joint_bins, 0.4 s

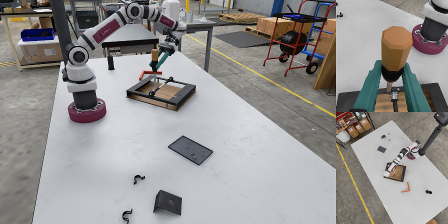R joints -13 53 64 -86 157 -87, 339 6 208, -70 -45 -55, -54 84 0, 30. Camera 53 -998 575, 29 81 -52, 94 -33 1

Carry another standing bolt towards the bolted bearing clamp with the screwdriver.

128 130 129 137 118 138 0
